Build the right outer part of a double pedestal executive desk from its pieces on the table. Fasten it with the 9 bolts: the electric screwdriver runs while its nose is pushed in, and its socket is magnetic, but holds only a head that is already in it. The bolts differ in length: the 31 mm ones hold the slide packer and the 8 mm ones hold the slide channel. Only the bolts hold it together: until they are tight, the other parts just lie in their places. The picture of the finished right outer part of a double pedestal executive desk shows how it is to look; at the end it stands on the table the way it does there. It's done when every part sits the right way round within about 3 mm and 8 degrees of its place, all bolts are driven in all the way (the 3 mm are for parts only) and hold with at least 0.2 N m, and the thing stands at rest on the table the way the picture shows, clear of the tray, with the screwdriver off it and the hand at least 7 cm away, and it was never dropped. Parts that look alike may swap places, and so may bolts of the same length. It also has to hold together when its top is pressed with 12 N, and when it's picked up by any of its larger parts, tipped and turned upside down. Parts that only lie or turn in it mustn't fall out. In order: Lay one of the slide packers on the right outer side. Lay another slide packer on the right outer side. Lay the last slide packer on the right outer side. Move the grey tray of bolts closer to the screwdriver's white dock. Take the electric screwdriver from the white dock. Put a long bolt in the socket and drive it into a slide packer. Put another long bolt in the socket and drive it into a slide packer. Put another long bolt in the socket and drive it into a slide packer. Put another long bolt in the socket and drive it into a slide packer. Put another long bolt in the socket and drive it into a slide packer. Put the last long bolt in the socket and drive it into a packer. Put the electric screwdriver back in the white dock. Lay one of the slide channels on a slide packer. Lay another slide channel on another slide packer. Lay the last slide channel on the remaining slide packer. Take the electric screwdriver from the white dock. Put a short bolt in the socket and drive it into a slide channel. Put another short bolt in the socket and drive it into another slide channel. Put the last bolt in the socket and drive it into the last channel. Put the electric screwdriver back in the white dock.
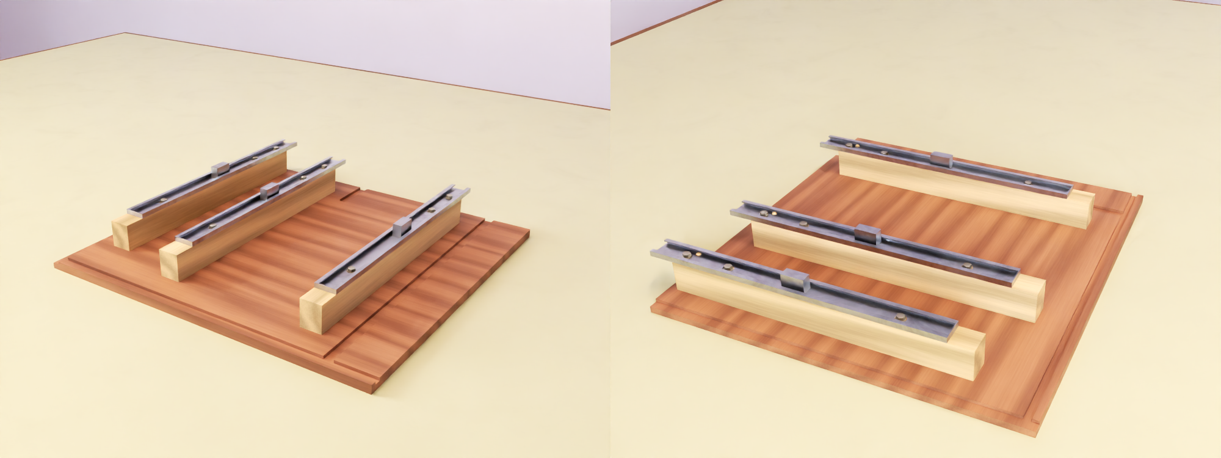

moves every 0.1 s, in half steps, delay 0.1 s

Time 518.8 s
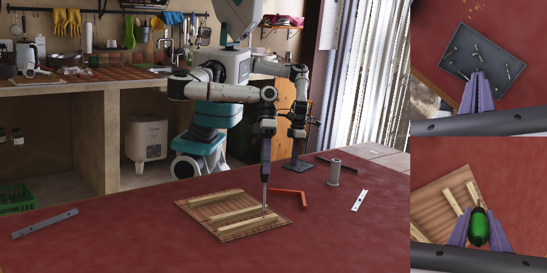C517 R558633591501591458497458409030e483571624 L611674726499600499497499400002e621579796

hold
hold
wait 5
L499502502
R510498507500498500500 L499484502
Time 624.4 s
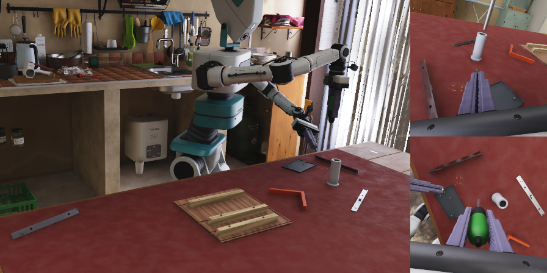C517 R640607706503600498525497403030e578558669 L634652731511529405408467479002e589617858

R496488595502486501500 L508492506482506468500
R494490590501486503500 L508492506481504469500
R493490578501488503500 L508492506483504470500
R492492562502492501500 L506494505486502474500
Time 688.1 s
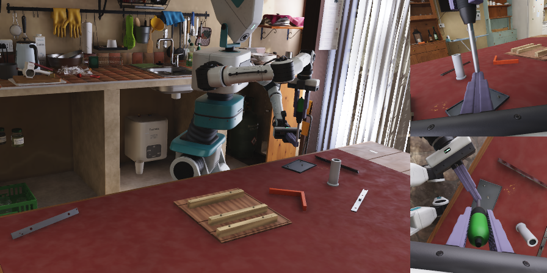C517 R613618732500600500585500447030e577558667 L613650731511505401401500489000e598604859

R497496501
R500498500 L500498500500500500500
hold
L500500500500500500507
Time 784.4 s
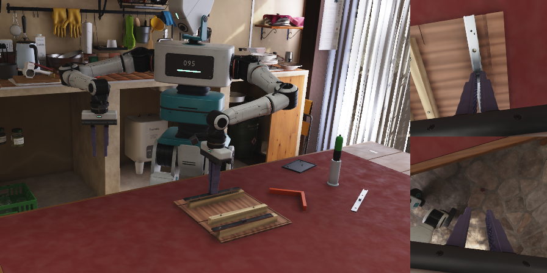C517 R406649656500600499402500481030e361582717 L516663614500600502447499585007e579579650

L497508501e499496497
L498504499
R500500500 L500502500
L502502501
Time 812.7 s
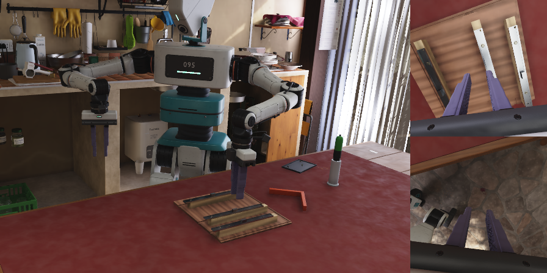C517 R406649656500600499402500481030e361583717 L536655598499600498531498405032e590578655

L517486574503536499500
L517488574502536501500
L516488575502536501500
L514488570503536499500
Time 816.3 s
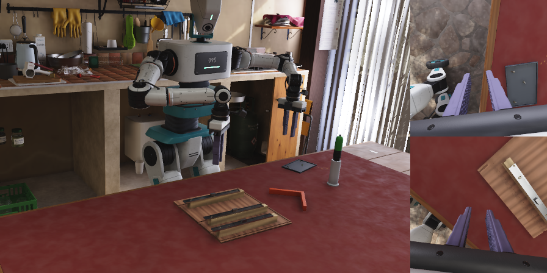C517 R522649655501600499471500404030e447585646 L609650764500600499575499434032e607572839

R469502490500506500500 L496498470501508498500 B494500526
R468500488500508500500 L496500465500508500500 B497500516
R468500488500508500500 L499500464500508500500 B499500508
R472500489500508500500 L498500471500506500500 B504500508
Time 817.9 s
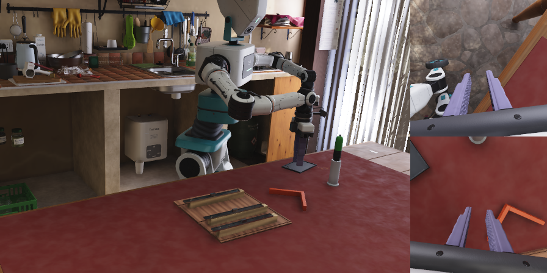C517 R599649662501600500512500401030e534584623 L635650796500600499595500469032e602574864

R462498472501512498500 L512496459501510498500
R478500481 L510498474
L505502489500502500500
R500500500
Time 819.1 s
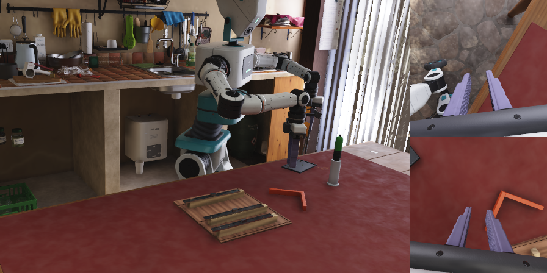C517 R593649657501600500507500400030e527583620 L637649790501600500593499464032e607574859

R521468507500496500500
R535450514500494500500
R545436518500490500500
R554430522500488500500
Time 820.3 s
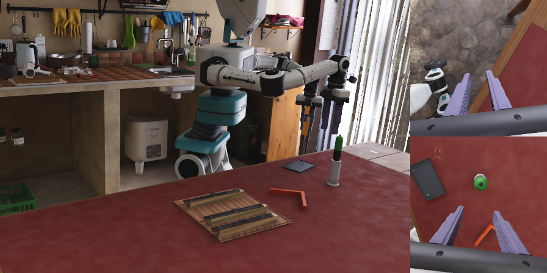C517 R634615673500600501535501406060e568565642 L637649790501600500593499464032e607574859

R557520519499488497500
R539532511
R519536506501496498500
R505534502
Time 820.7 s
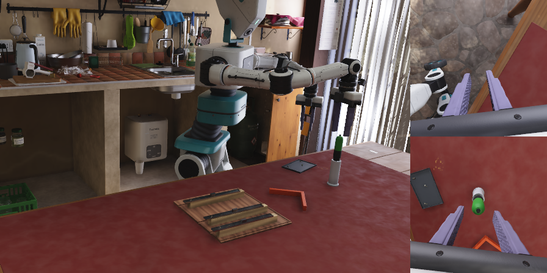C517 R643621676500600500541500409060e574567650 L637649790501600500593499464032e607574859

R500528500
R500520500
R502514501
R500510500
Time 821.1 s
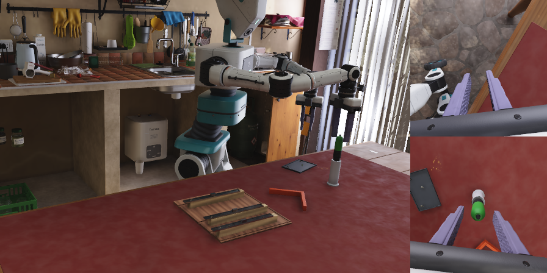C517 R643626676501600501541500409060e573569649 L637649790501600500593499464032e607574859

hold
hold
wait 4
R500504500
R500516500
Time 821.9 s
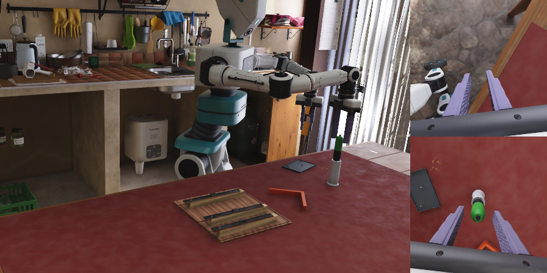C517 R643626676501600501541500409060e573570649 L637649790501600500593499464032e607574859

R500528500
R500536500
R500542500
R499542502
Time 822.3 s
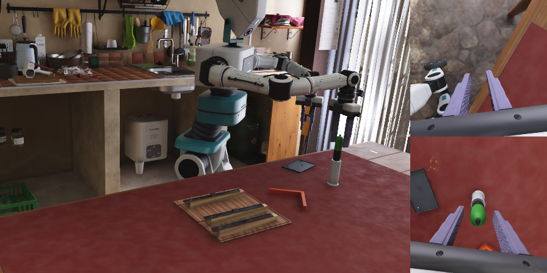C517 R643633676501600501541500409060e573573649 L637649790501600500593499464032e607574859

R499540502
R500532500
R500524500
R500518500
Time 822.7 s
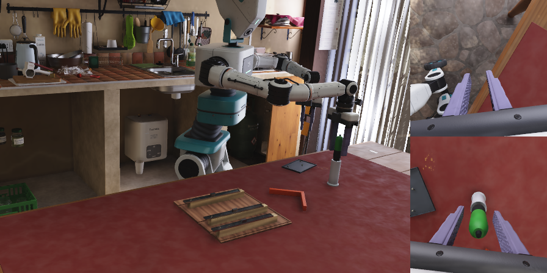C517 R643641676501600501541500409060e573577649 L637649790501600500593499464032e607574859

R500512500
R500508500
R499508502
hold
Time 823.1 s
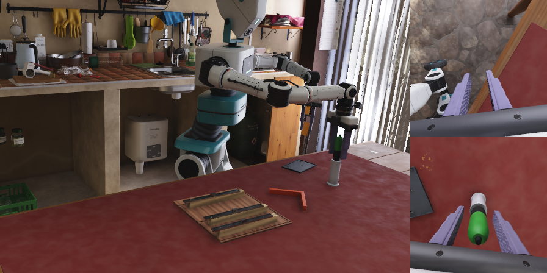C517 R643643676501600501541500409060e572578649 L637649790501600500593499464032e607574859

hold
R500500500500500500460
R500500500500500500460
R500500500500500500460
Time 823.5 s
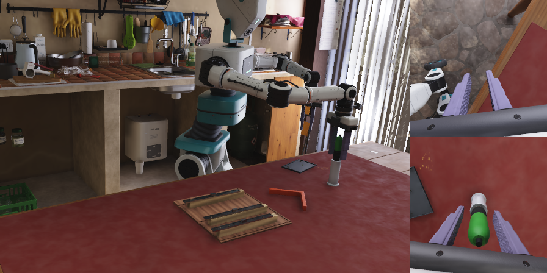C517 R643644676501600501541500409045e572578649 L637649790501600500593499464032e607574859

R500500500500500500460
R500500500500500500490
R500500500500500500490
R500500500500500500490
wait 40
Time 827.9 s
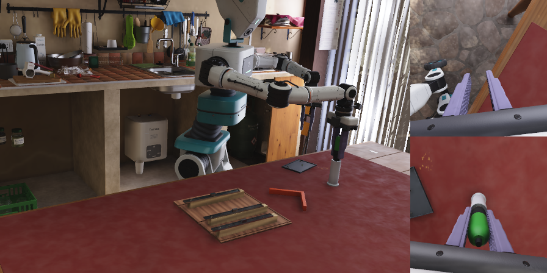C517 R643644676501600500541500409030e572578649 L637649790501600500593499464032e607574859

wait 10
R500498500 L499502493500500500478
R500496500 L495504473
R500490500 L488508453
R500486500 L483510435
R502480501 L480512423
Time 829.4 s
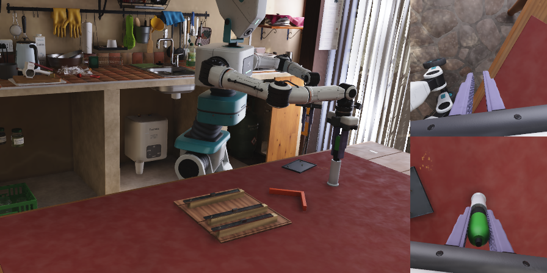C517 R643643676501600500541500409030e572577649 L635651782501600500593499464010e612576852

R502476501 L477516415
R502472501 L475518410
R499470502 L477520406e534514415
R497464501 L478520404500500500500
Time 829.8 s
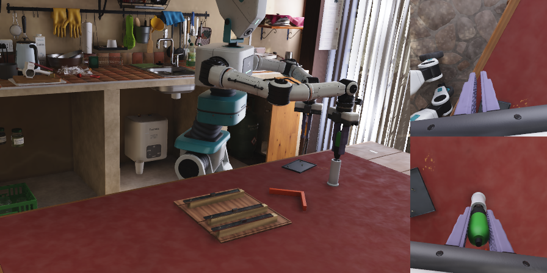C517 R643638676501600500541500409030e573575649 L630654763501600500593499464010e620580835

R500458500 L478516404
R501456498 L478516404
R500456500 L479518407
R498454499 L481518412
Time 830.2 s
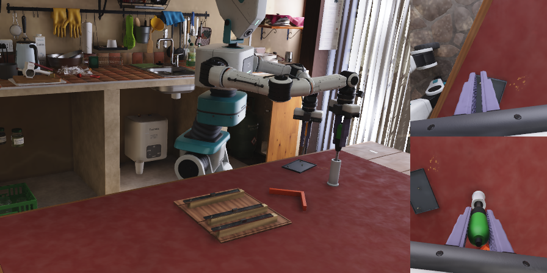C517 R643629676501600501541500409030e573571649 L625658741500600500593500464010e624584814

R498452499 L482520419
R497454501 L486524430
R499458502 L489528447
R500462500 L491530467
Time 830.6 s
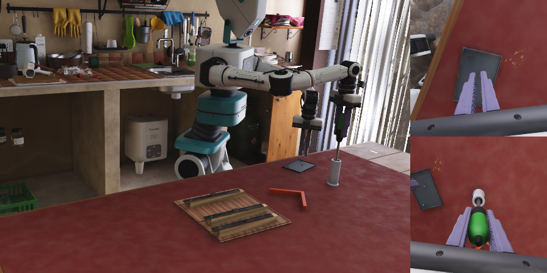C517 R643619676501600501541500409030e574566650 L622663725500600500593500465010e622588798

R501468498 L496530485
R500472500 L498526495
R500474500 L499518497
R500480500 L500512500
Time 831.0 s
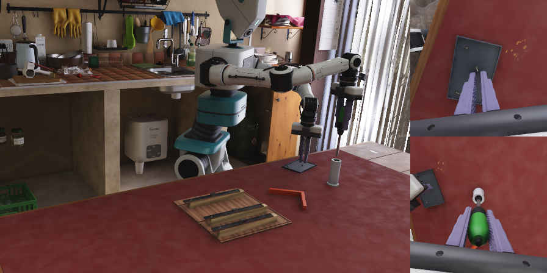C517 R643612676501600501541500409030e574562651 L621669721501600500593500464010e621591796

R500490500 L502508501
hold
L500502500
hold
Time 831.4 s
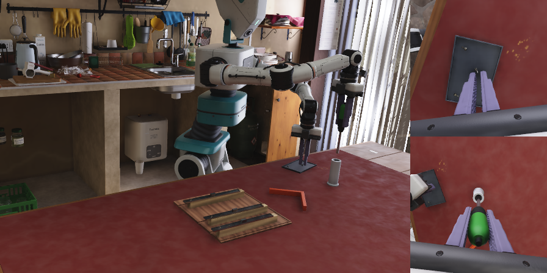C517 R643611676501600501541500409030e574562651 L621671721501600500593499464010e621591796

hold
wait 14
L499502502
L499506502500498500500
L500508500
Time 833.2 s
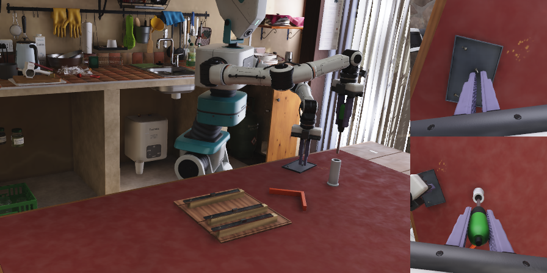C517 R643611676501600501541500409030e574562651 L621671721501600500593499465010e621592796

L500510500500498500500
L497510501500498500500
L497508501
L500504500
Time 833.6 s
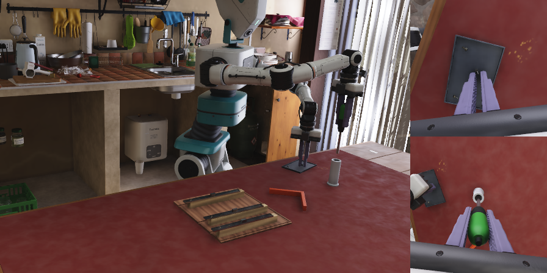C517 R643611676501600501541500409030e574562651 L620673722501600500594499466010e621593796

L502504501
hold
L500502500
L500502500500500500490
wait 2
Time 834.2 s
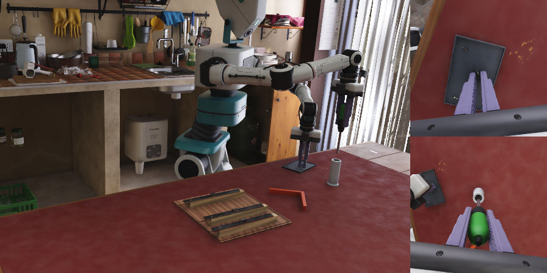C517 R643611676501600500541500409030e574562651 L621674722501600500594499466010e620593796

hold
hold
hold
hold
hold
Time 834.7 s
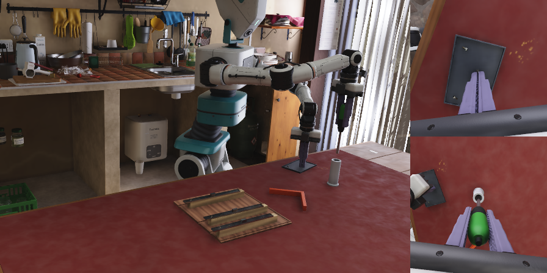C517 R643611676501600501541500409030e574562651 L621674722501600500594499466002e620593796

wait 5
L500500500
L500482500
L501462503
L501450503498504499500
L501448503496510500500
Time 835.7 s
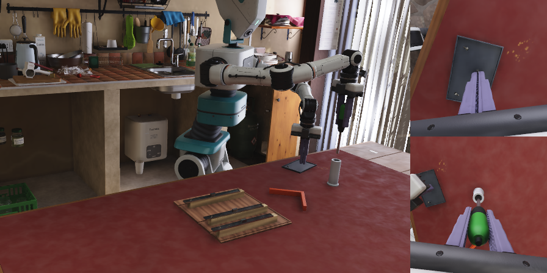C517 R643611676501600501541500409030e574562651 L621667722501600499594498465002e622590797

L504458502492518499500
L505472502488522497500e506480529
L508484501486526496500
L508494501485530495500
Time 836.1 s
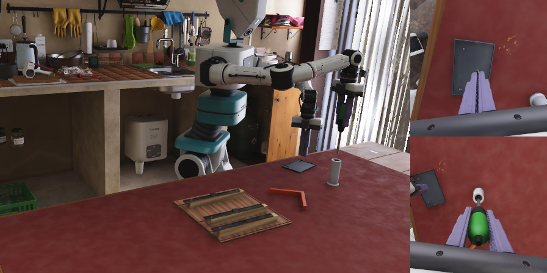C517 R643611676501600501541500409030e574561651 L622660722503600491587493450002e623585804

L507500503485532495500
L510498502485532493500
L510496502484532493500
L508496501484532491500
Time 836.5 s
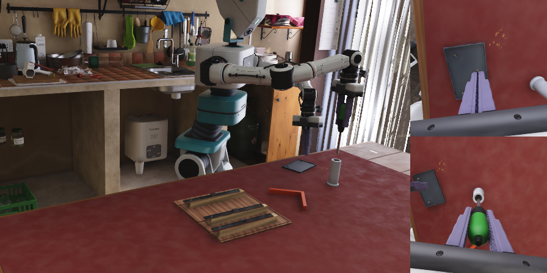C517 R643611676501600501541500409030e574561651 L624659723503598478571482432002e623586812

L510496502484530491500
L510496502485530489500
L510496502485530489500
L509498504483530488500
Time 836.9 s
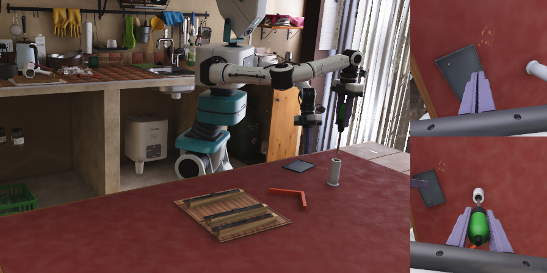C517 R643611676501600501541500409030e574561651 L626658723505594467551469420002e622587821

L507496503484530486500
R499500502 L507496503485528484500
L510496502485528484500
L508496501485528484500
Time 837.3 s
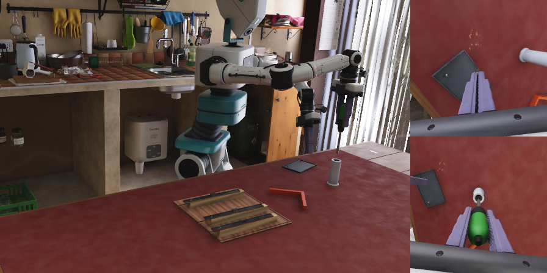C517 R643611676501600501541500409030e574561651 L628658724506589455528455415002e620588829

L507496503486528483500
R500498500 L509496504486528483500
L510496502487526481500e491494529
L509496504485526480500
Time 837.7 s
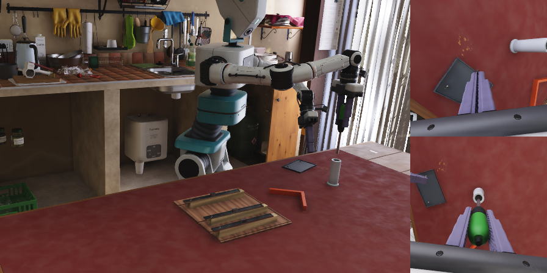C517 R643611676501600501541500409030e574561651 L629657724507583444503444417002e618587836

L509494504485526480500
L509496504486524478500
R501498503 L510496502487524476500
R499496506 L509494504487524476500
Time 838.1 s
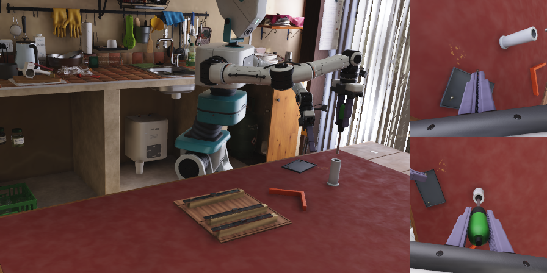C517 R643611676501600501541500409030e574561651 L631656725509575434477437426002e615588842

R498494514500496500500 L508494506487524476500
R498494523500494500500 L506494505487522476500
R498494534500492500500 L509494504487522476500
R498492543500490500500 L507494503487522475500
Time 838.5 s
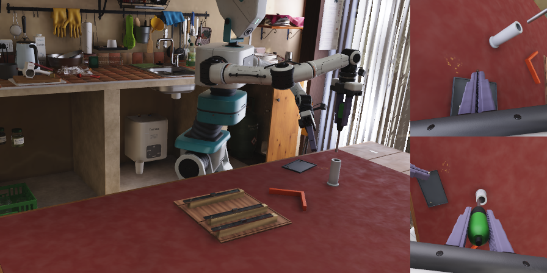C517 R643610681501600501545500410030e575561652 L633654726509566426453437438002e613587847

R498490552500488500500 L509494504487520475500
R500490559500486500500e512482523 L509496504486520474500
R500488564501486498500 L508494506486520472500
R499488565501486498500 L506494505487518470500
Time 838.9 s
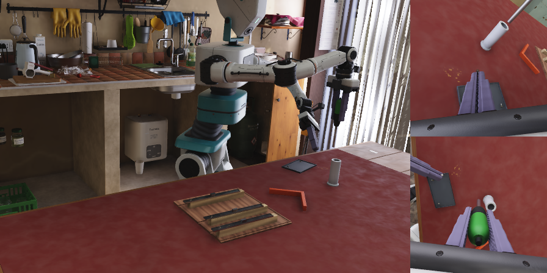C517 R643608694501600501553500415030e578558658 L635653727509556418432443453002e611586850

R498490567500484500500 L508496506487516470500
R498488567500484500500 L509494504487516470500
R496488566500484500500 L508494506488516468500
R497490565500486500500 L508494506488516468500e462560520
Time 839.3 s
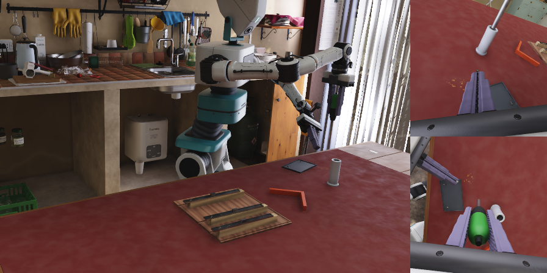C517 R642606709501600501563500423030e582557666 L636652728510546412416456467002e605594854

R497490565503486499500e511492543 L508492506486514467500
R497490565503486499500 L509492504486514467500
R498490558501486498500 L508490506486512467500
R498494552500488500500 L508492506486510467500
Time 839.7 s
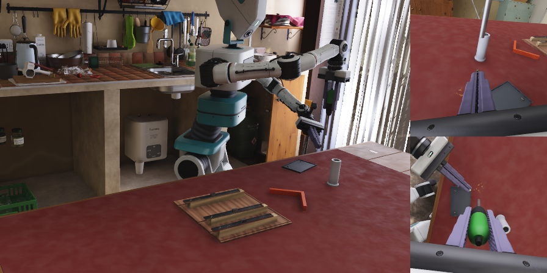C517 R641604723502600502571500430030e584555675 L638651730511535407405475480002e596607856

R499496541500492500500 L509494504488510468500
R498498534500492500500 L509494504490508469500
R498500523 L505496504491506476500
R498502514500498500500 L501498503492504483500
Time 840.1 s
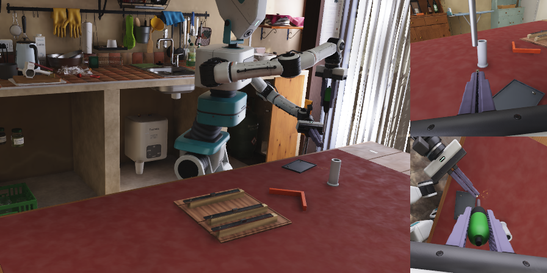C517 R641604731501600501575500434030e585555681 L640650731511525404401495487002e589616855

R499502506 L502500501496502489500
R499504502
L498500499501500498500
hold
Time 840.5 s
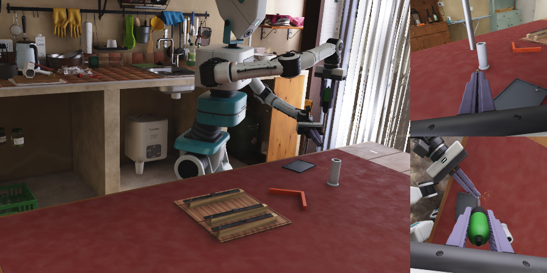C517 R641605731501600501575500434030e586555682 L640649731511523403401500488002e587618854

hold
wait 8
R500502500
R499514502
R497526501
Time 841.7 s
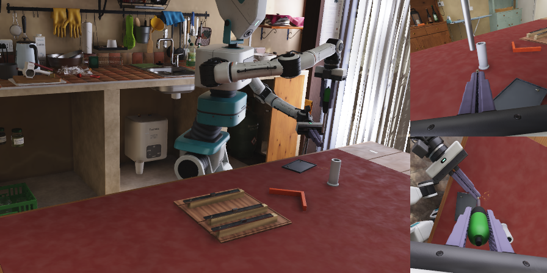C517 R641606731501600501575500434030e586556681 L640649731511523403401500488002e587618854

R498530499
R501528498
R502524501
R502520501
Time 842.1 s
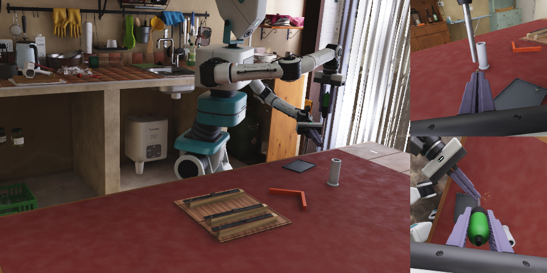C517 R641612731501600501575500434030e586559680 L640650731511523403401500488002e587618854

R500514500
R500510500
R500508500
R500506500
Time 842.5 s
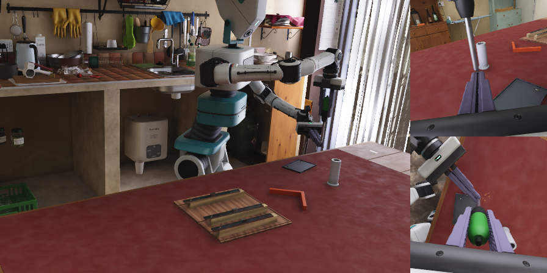C517 R641616731501600501575500434030e586561680 L640650731511523403401500488002e587618854

R500508500
R499510502
R499510502
R497512501
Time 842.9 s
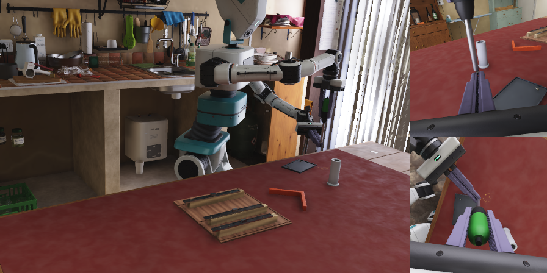C517 R641617732501600501575500434030e586561680 L640650731511524404401500488002e588618854

R498512499 L501492498
R498512499 L501492498496502500500
R500512500 L502490496487502499500
R502510501501500498500 L500492496479500497500
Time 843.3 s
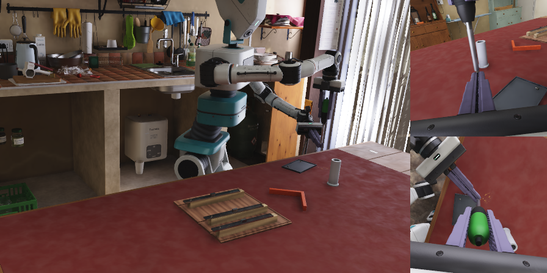C517 R641618732501600501575500434030e586562680 L640651731510523403401499489002e587619853

R500508500 L502490496473498497500
R499506502 L499494497477500496500
R502500501 L499494497
R502496501
